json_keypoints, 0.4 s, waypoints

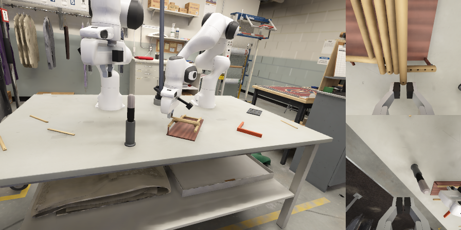R 597 -397 301, 0 0 -100, -80 61 1, 3. L 459 -93 86, -1 0 -100, 78 -62 -1, 10. Camera 1292 -425 406, -87 36 -33, 35 93 10
{"right": {"points": [597.7, -397.3, 420.9, 606.4, -403.6, 300.8, 588.3, -389.9, 300.9]}, "left": {"points": [460.0, -92.5, 206.0, 470.9, -102.0, 85.9, 447.1, -83.1, 86.1]}}

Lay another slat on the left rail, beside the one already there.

{"right": {"points": [597.6, -396.8, 420.9, 607.7, -404.8, 300.9, 586.7, -388.8, 300.9]}, "left": {"points": [460.8, -91.8, 195.8, 470.8, -100.4, 75.7, 449.3, -83.2, 75.8]}}
